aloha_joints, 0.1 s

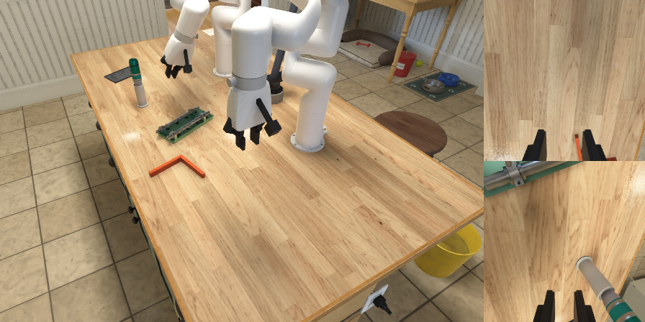R joints 40 -14 1 145 -33 49 -28, 395 -134 169, 33 -26 -91, 94 7 33, 18. L joints -33 -15 7 125 2 69 67, 423 500 269, 0 0 -100, 100 7 0, 34. Camera 769 1074 771, -38 -65 -66, -87 50 0
[-0.570, -0.260, 0.118, 2.190, 0.034, 1.208, 1.173, 0.39, 0.703, -0.244, 0.018, 2.531, -0.572, 0.848, -0.497, 0.20]

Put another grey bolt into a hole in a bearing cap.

[-0.570, -0.260, 0.118, 2.190, 0.033, 1.207, 1.174, 0.39, 0.650, -0.329, -0.033, 2.589, -0.563, 0.800, -0.454, 0.15]
